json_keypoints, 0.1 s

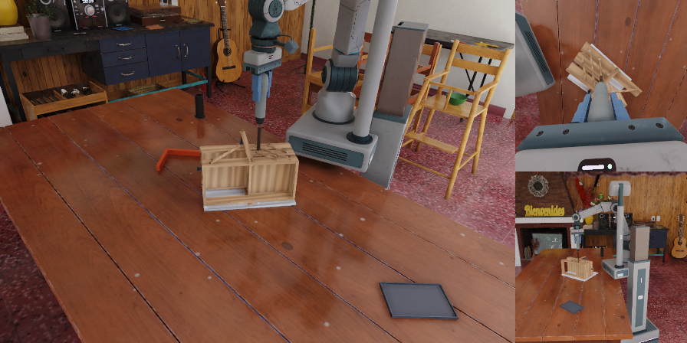R 161 455 335, 0 0 -100, 15 99 0, 35. Base. Camera -252 1337 679, 36 -77 -52, -89 -45 4
{"arm": {"points": [161.3, 454.4, 455.3, 157.3, 428.0, 335.2, 165.6, 481.9, 335.5]}, "base": [0.0, 0.0, 0.000]}

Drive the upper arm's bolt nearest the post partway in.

{"arm": {"points": [161.3, 454.2, 450.4, 160.0, 444.4, 330.4, 163.0, 464.2, 330.4]}}
